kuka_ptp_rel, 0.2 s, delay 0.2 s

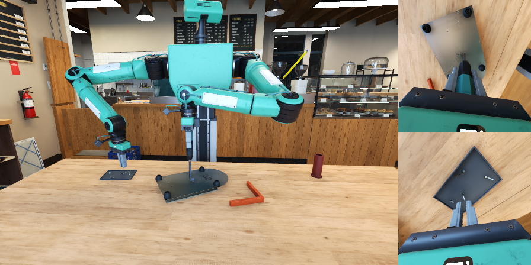R joints 62 77 -110 126 -122 59 -91, 306 -370 52, -8 3 -100, -51 -86 1, 9. L joints 63 15 -87 118 65 -99 11, 376 -29 185, 0 1 -100, -100 -1 0, 28. Torso joints 724. Base. Camera 1146 82 431, -97 -9 -24, -9 100 -1

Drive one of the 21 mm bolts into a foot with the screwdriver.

R: PTP_REL {A1 -0.58, A2 -1.08, A3 -0.23, A4 -1.49, A5 0.59, A6 -0.48, A7 -2.23}
R: GRIP(9.6)
L: GRIP(0.0)
